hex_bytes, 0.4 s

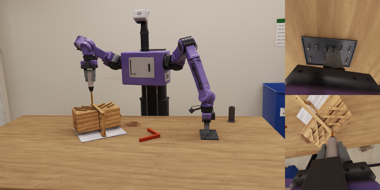R -340 249 1642, 0 100 0, -99 0 15, 36. L 352 549 1435, 1 100 -1, 26 0 96, 2. Base. Camera 1324, -1 21 98, 100 4 0

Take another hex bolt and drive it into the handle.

800800800800800800FC6800800800800800800FFF800800800
